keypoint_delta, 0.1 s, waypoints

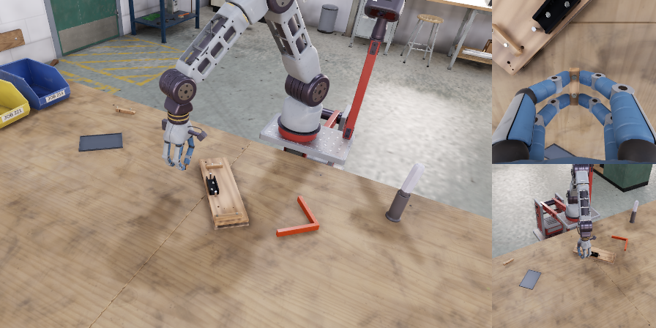R -145 665 881, 0 100 0, -40 0 -92, 6, tips 19 -10 146, 18 12 146, -18 11 146, -18 -11 146. Base. Camera 764, 5 59 80, 100 -9 0

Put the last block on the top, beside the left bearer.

R537503474495499495505499504t500504498i500493497m500493497r500507497 B500500500
